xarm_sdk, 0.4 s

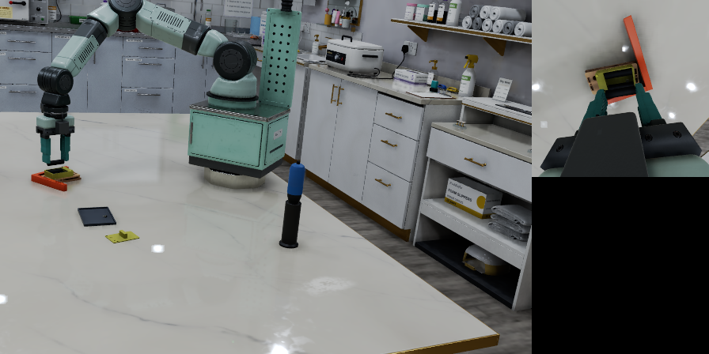R 342 -424 69, 1 1 -100, 93 -36 1, 48. Camera 1778 732 598, -90 -32 -29, -36 93 10
arm.set_servo_cartesian([342.4, -424.0, 69.3, 179.6, -0.9, 69.2])
arm.set_gripper_position(433)

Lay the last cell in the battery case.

arm.set_servo_cartesian([345.0, -417.5, 59.4, 175.2, 0.6, 69.2])
arm.set_gripper_position(406)
